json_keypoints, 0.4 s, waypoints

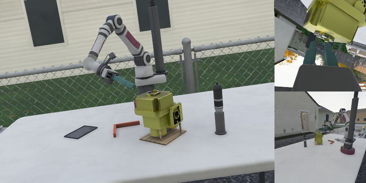R 457 -68 999, 48 76 -44, -87 38 -30, 14. Camera 1689 -28 1258, -97 -2 -23, 2 99 -14
{"arm": {"points": [399.0, -159.3, 1051.1, 471.7, -74.7, 1003.6, 441.8, -61.6, 993.5]}}

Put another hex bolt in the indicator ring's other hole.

{"arm": {"points": [375.2, -210.4, 1061.6, 433.5, -130.7, 991.7, 406.9, -131.5, 975.5]}}
